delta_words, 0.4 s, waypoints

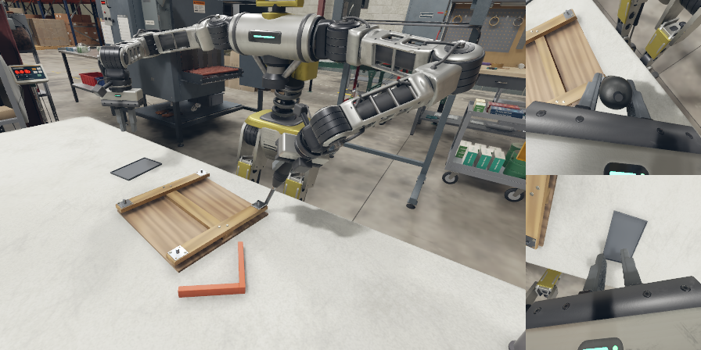R -422 308 845, 0 100 0, -100 0 0, 24. L 67 313 616, -31 73 61, 95 24 20, 36. Base. Camera 481, 2 48 88, 100 -4 0

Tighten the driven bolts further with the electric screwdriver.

R down 1 open 1 L up 25 near 4 tipnear 1 ccw 1 tipleft 1 close 10 B500500500
